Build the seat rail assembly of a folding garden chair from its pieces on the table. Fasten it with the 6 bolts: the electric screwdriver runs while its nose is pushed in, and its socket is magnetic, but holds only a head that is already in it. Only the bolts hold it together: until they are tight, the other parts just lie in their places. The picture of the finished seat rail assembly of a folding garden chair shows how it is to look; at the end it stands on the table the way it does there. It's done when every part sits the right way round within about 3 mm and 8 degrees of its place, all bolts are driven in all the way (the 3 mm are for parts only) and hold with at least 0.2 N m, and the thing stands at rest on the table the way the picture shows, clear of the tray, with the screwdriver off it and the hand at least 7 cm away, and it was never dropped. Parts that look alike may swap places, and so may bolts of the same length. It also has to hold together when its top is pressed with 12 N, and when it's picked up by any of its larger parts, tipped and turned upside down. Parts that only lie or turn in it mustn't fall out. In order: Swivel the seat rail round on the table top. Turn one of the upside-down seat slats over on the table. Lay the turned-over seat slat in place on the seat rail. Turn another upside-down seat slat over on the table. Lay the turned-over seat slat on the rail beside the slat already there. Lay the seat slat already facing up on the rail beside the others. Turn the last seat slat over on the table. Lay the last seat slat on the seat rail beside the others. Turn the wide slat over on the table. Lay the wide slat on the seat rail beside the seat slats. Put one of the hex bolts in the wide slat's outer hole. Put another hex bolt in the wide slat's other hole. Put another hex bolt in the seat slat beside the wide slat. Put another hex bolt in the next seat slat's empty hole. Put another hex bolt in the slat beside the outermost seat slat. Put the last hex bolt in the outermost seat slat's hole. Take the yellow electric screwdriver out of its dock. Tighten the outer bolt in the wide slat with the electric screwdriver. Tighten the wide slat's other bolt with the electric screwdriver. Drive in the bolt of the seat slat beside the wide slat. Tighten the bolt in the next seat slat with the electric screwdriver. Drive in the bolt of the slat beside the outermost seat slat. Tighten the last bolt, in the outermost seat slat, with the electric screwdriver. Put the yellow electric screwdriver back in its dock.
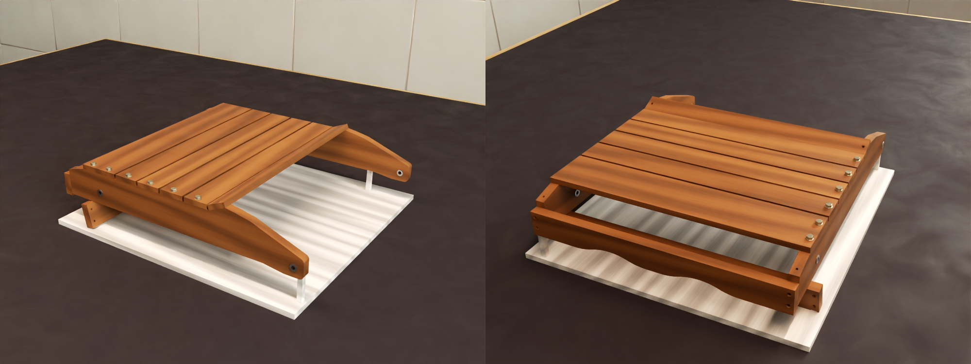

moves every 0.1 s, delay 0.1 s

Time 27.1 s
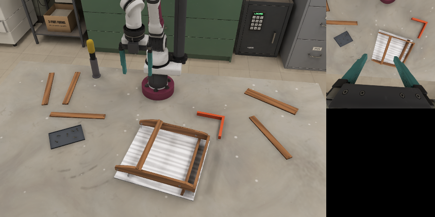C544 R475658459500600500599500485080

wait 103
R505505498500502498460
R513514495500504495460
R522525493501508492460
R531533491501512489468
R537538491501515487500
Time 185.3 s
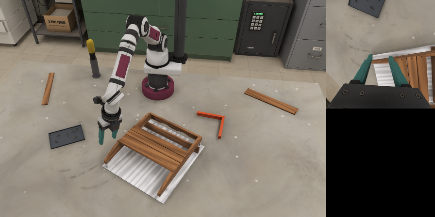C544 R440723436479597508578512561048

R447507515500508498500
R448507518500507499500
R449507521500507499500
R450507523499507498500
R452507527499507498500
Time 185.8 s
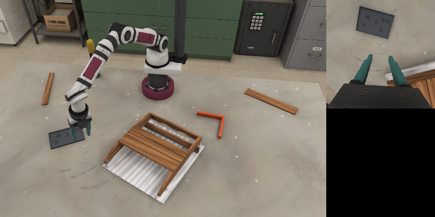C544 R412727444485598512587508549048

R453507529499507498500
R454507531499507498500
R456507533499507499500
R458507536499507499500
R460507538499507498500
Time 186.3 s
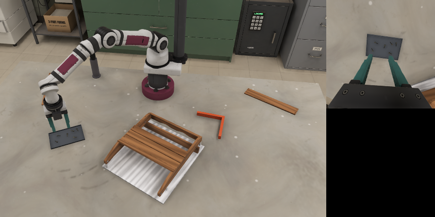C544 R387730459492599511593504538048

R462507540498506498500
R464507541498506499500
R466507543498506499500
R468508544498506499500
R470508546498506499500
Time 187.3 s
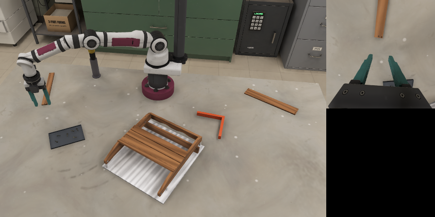C544 R353738506500600503599500515048

R491519525
R496521511
R498515503
hold
hold
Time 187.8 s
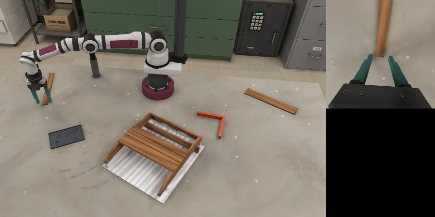C544 R349747518501600501599499512048

hold
hold
hold
R500500500500501500500
hold
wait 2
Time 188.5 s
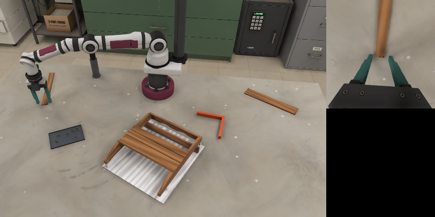C544 R349747518500600501599500511048

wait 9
R500501500
R499503499
R498504499
R499506500
R499506500
R500505500
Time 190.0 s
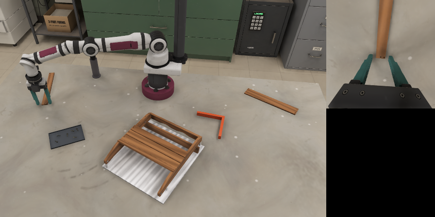C544 R348749517500600501599500511048

R500503500
R500502500
R500502500
R500503500
R500504500
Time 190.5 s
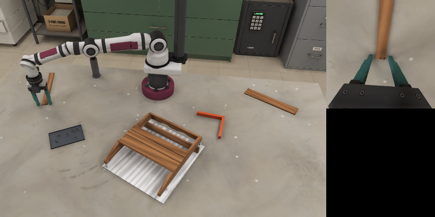C544 R348750517500600501599500511048

R500500500
hold
hold
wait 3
R500500500500500500460
R500500500500500500460
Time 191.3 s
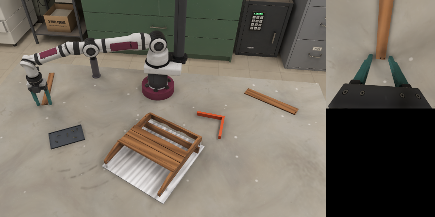C544 R348750517500600501599500511048

R500500500500500500460
R500500500500500500470
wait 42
R500499500
R500488501
R500474503501502500500
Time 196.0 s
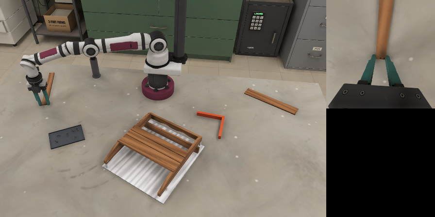C544 R348750517500600501599500511028

R504466514509509500500
R510463527517517499500
R512465534522522500500
R512468536524525503500
R510468536525525506500
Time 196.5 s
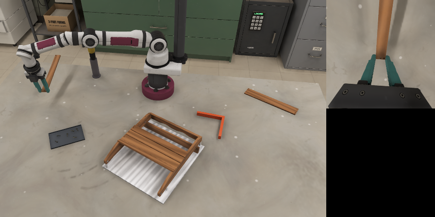C544 R350733527501598520599501490028

R509466534525525508500
R508463531525525511500
R507461528524524514500
R506460525523522517500
R506459522522521519500
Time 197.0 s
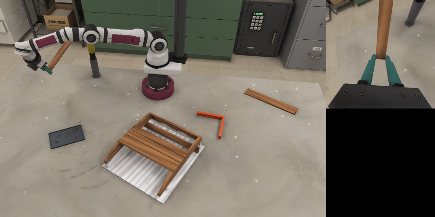C544 R354714544502582557583531453028

R506461519522521520500
R506464517521520522500
R506467513521517524500
R506469510520515525500
R505472507519513527500
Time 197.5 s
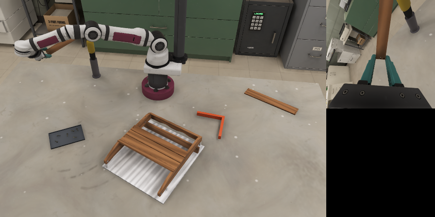C544 R358694553500556583543575449028

R504475504518511528500
R503478502518508529500
R503481500517505530500
R502484497516502531500
R501486494515499532500
